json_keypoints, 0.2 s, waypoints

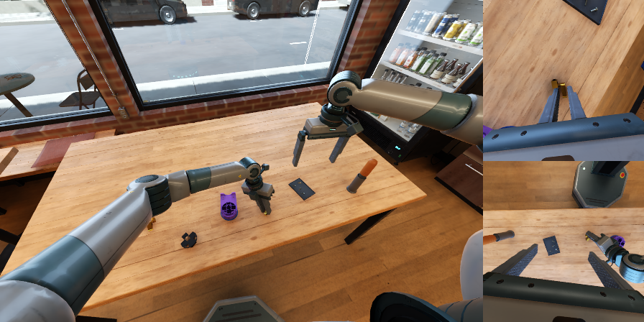R 540 -324 309, -1 0 -100, 0 100 0, 128. L 519 -173 21, -21 -30 -93, -58 -73 36, 21. Base. Camera 136 -13 771, 68 -9 -73, -13 -99 0
{"right": {"points": [540.8, -324.0, 428.5, 540.1, -398.0, 308.5, 540.1, -250.0, 308.6]}, "left": {"points": [543.6, -137.3, 132.7, 506.8, -187.9, 28.3, 530.3, -158.2, 13.5]}, "base": [0.0, 0.0, 0.000]}

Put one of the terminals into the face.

{"right": {"points": [540.3, -325.2, 428.4, 539.5, -398.2, 307.7, 539.7, -250.2, 309.0]}, "left": {"points": [542.7, -138.1, 133.2, 512.6, -180.7, 24.7, 524.2, -166.0, 17.5]}, "base": [0.1, 0.5, 0.000]}
